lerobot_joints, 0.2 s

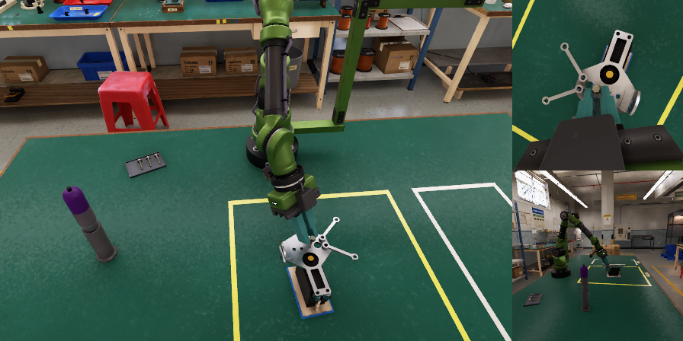R joints 15 13 8 123 31 35 -85, 412 18 120, 38 30 -88, 59 -81 -2, 14. Camera 801 -128 683, -73 7 -68, 9 100 0
{"j1.pos": 15.3, "j2.pos": 12.9, "j3.pos": 7.6, "j4.pos": 122.6, "j5.pos": 31.3, "j6.pos": 34.8, "j7.pos": -85.2, "grip.pos": 14}

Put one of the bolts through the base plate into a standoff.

{"j1.pos": 15.3, "j2.pos": 13.1, "j3.pos": 7.8, "j4.pos": 122.9, "j5.pos": 31.8, "j6.pos": 34.2, "j7.pos": -85.3, "grip.pos": 0}
